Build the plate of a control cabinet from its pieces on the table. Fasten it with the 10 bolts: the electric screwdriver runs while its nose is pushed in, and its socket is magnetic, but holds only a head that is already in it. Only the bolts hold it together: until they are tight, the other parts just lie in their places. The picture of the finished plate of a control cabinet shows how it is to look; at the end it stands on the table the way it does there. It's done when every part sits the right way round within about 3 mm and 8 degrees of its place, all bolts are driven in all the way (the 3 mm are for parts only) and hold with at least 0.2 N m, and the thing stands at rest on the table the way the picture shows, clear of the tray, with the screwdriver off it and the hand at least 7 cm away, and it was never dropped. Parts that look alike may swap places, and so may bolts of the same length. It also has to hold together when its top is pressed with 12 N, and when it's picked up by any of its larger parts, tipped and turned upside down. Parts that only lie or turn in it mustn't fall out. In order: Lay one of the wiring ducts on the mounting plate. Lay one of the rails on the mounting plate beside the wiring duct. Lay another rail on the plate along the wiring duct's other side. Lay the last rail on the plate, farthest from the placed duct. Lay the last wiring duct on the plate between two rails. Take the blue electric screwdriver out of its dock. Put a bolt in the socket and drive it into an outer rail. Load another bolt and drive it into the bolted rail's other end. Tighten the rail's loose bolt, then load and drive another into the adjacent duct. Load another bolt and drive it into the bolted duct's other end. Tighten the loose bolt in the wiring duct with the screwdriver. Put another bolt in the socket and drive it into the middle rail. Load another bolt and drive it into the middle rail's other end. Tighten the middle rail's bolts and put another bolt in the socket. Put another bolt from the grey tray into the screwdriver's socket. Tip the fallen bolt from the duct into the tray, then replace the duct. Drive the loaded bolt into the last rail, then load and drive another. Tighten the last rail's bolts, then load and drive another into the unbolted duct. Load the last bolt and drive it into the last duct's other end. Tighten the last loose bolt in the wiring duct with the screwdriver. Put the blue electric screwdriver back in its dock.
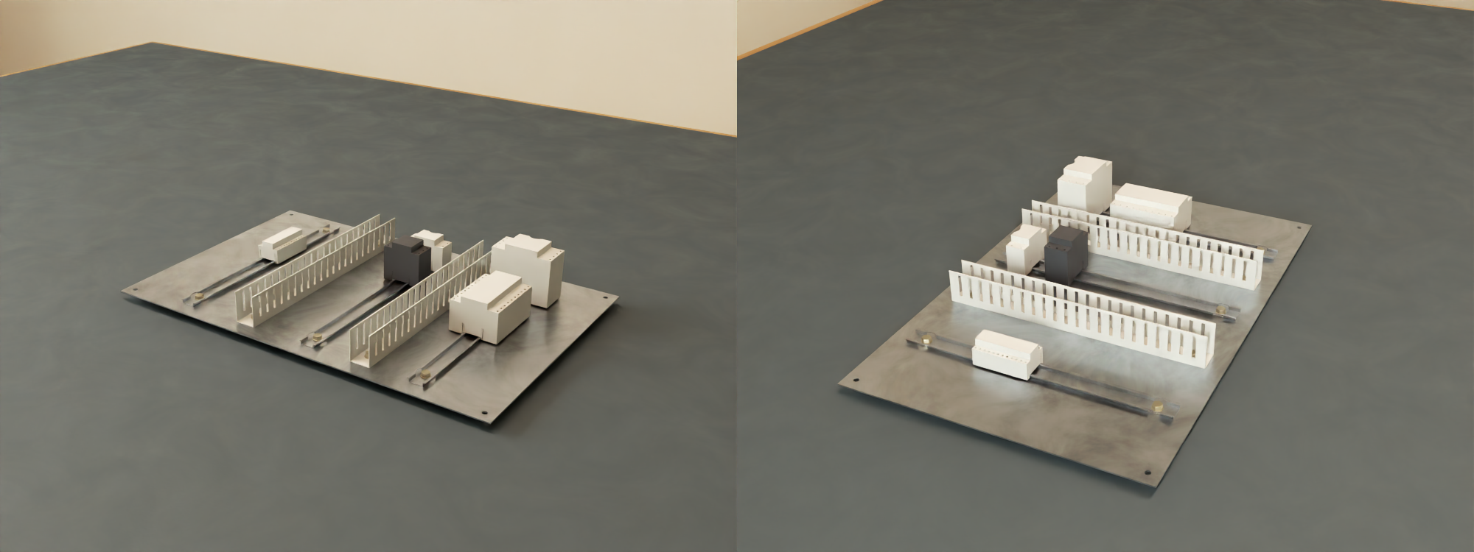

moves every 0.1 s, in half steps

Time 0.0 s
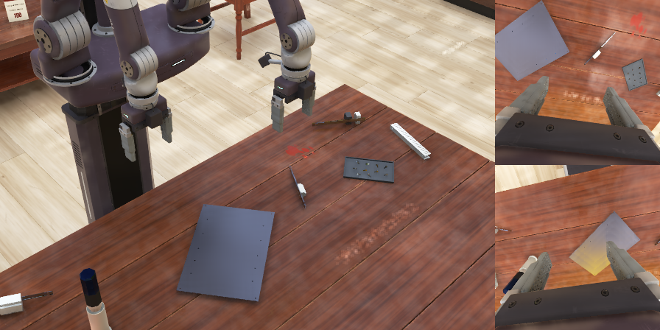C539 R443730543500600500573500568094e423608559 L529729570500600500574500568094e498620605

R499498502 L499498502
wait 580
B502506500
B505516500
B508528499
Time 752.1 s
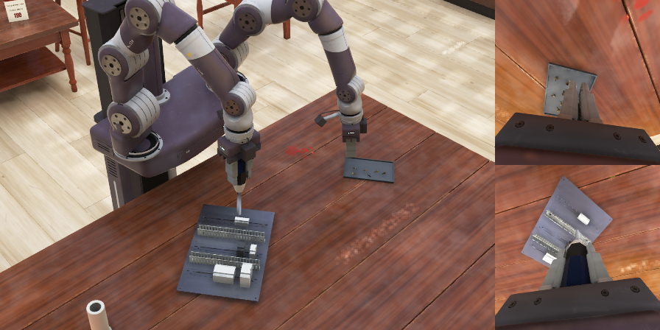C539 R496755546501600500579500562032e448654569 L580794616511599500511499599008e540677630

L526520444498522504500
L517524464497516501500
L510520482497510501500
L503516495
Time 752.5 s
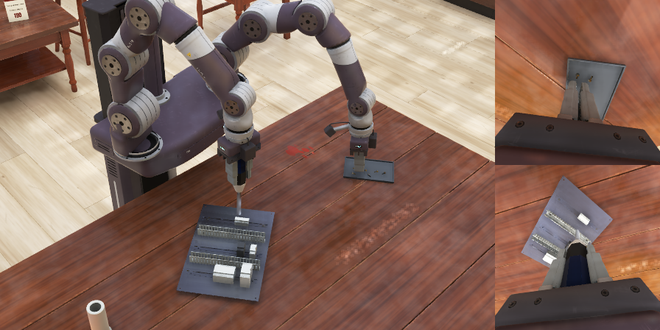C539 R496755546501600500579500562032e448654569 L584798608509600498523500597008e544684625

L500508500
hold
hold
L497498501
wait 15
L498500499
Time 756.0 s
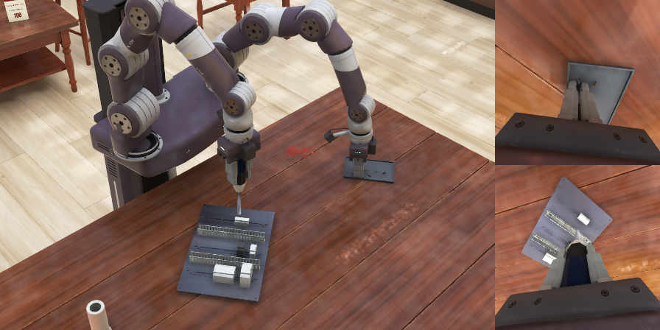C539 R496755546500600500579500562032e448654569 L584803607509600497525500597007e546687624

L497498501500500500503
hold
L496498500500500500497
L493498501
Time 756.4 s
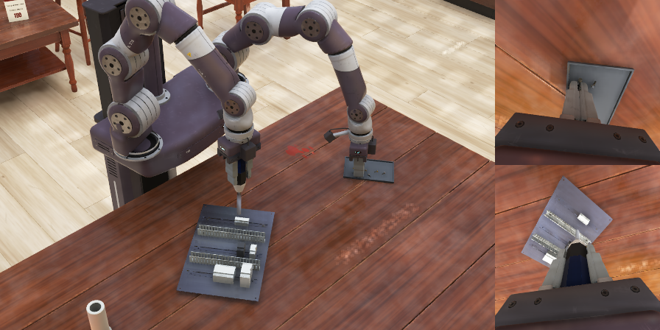C539 R496755546500600500579500562032e448654569 L584803607509600497524500597004e546687624

L493498501
L493498501
hold
hold
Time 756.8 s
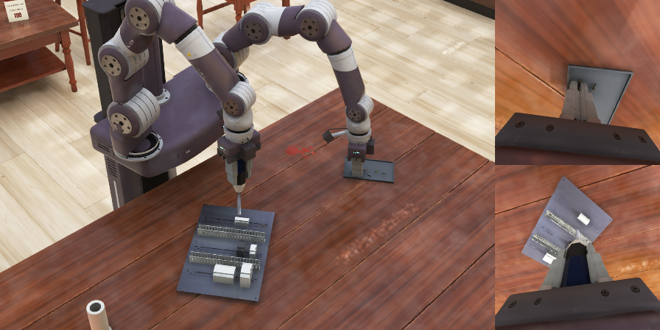C539 R496755546500600500579500562032e448654569 L583803607509600498524500597004e545687624

L499498502500500500495
hold
hold
L498498499
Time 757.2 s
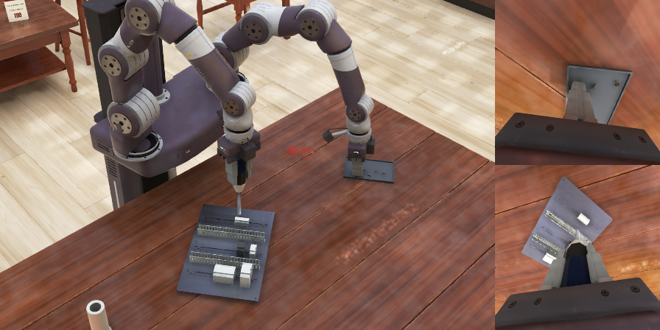C539 R496755546500600500579500562032e448654569 L583803607509600498524500597000e545687624

L498494499
L498486499
L500476500
L500468500
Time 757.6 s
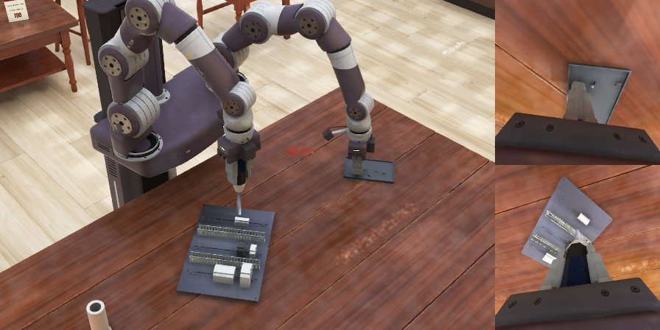C539 R496755546500600500579500562032e448654569 L583801607509600498524500597000e544685625

L497464501
L497472501
hold
hold
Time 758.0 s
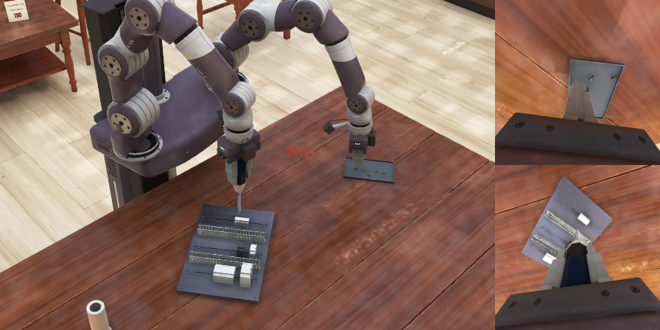C539 R496755546500600500579500562032e448654569 L583796607509600497524500597000e542682626

hold
L497498501
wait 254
L499498502500498500500
L499498502500494500500
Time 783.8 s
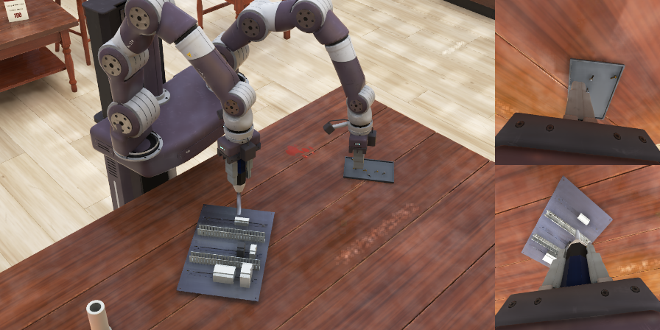C539 R496755546500600500579500562032e448654569 L583796607509600498524500597000e542682626

L499498502500486500500
L496498503499478502500
L495496504499470502500
L496496507499464502500
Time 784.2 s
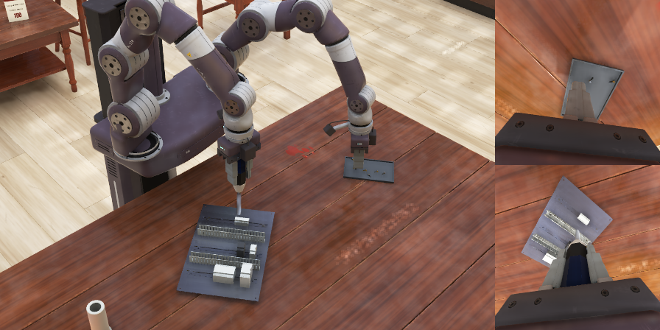C539 R496755546500600500579500562032e448654569 L583796607508600498512501599000e542682626

L496496507498460504500
L497498505498460504500
L497498505501462503500
L497498505501462503500
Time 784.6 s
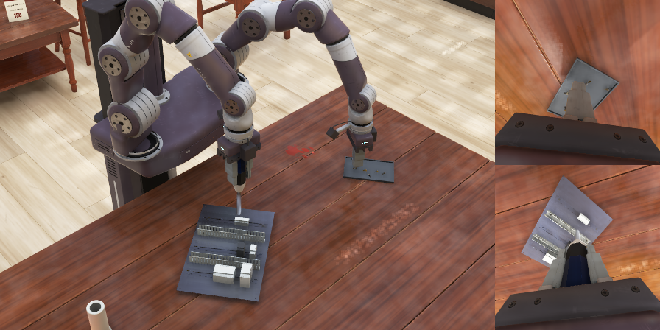C539 R496755546500600500579500562032e448654569 L583796609506600500480501598000e543682626

L495498504499460502514
L495498504499460502506
L496498507501462503500
L497498505501462503500
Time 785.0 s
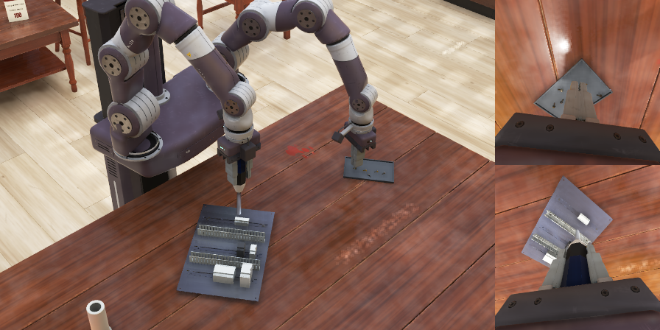C539 R496755546500600500579500562032e448654569 L582796610504600501453501588002e543682626

L497498505501462503500
L496498507501462503500
L496496507502460501500
L495496504502460501500
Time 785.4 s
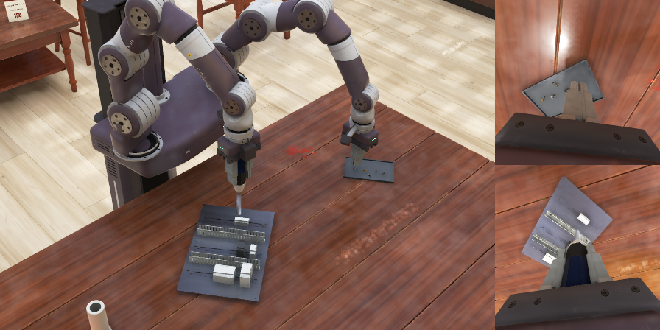C539 R496755546500600500579500562032e448654569 L582795611502600503430499571002e543682627

L495496504502462501505
L495498504502462501500
L495498504502462501500
L497498505504460502500
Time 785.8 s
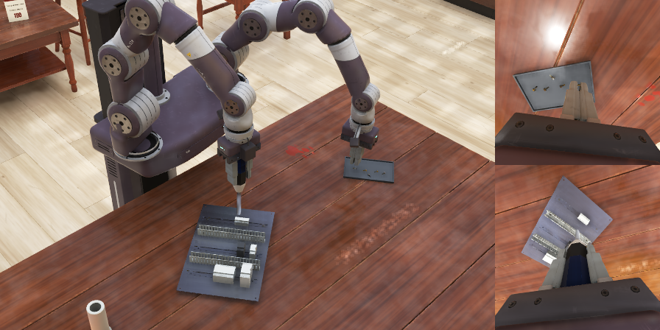C539 R496755546500600500579500562032e448654569 L581795612500600504412498548004e543682627

L497498505504460502500
L497498505502462501500
L496496507502462501500
L494496506504462500500
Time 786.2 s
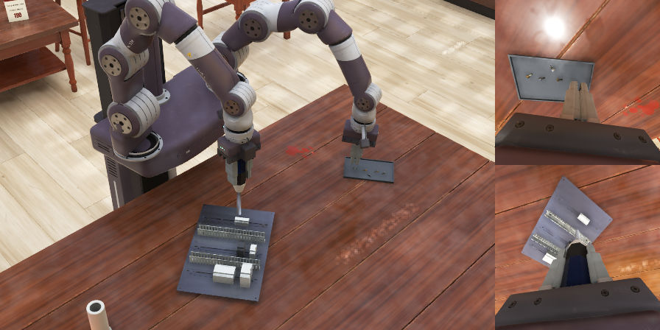C539 R496755546500600500579500562032e448654569 L581795613497600505403496524004e544683627

L494496506504462500504
L495498504504462500500
L497498505504460500500
L497498505504460500500
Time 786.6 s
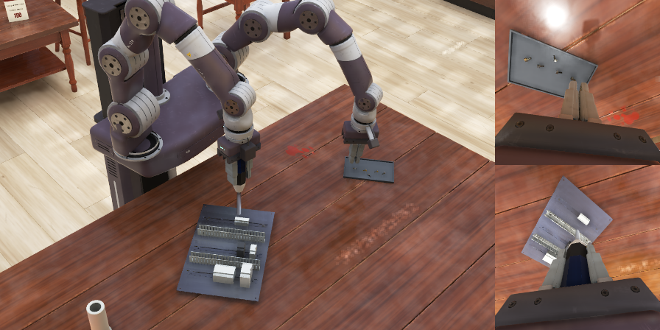C539 R496755546500600500579500562032e448654569 L580795614494600507400495492006e544683627

L497498505503462499500
L497498505503462499500
L496496507504462500500
L496496507505462498500
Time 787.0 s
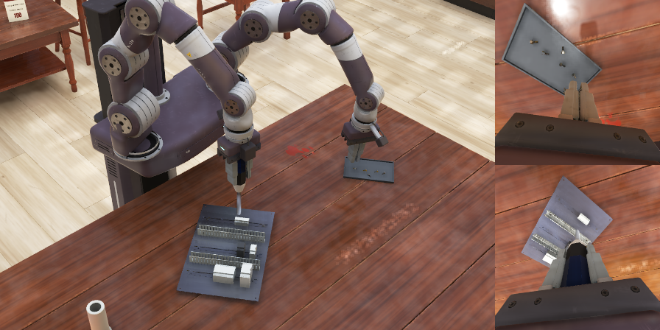C539 R496755546500600500579500562032e448654569 L580795615492599508407496464006e545684627

L497496505505462498500
L495496504507462499500
L495498504506462501503
L495502504504464500500
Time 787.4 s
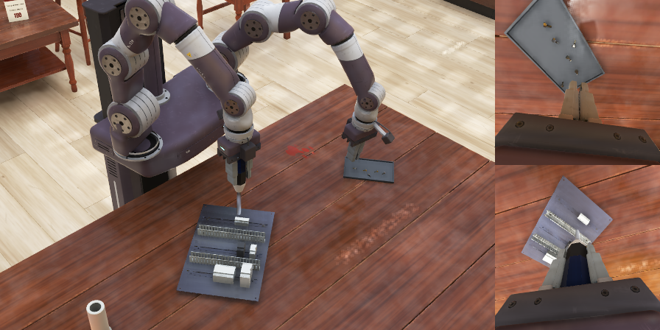C539 R496755546500600500579500562032e448654569 L580794616490599510419498442006e545684627

L495506504505468498500
L495514504504476497500
L498520504503486499500
L499520502
